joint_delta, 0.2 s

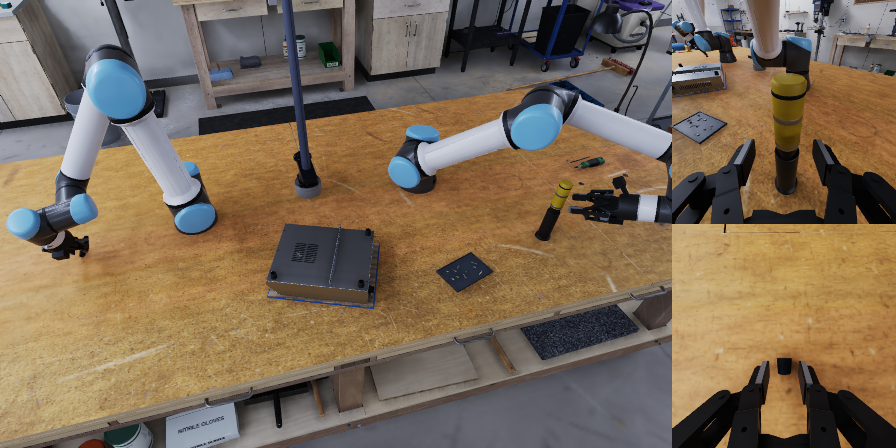R joints -79 10 135 138 119 103, 149 -786 44, -50 0 -87, 0 100 0, 32. L joints -49 54 48 30 94 -1, 490 746 170, -68 -67 -30, -70 71 0, 62. Camera 1235 -184 999, -71 17 -69, 25 97 -2

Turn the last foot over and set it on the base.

R499518507525500499500
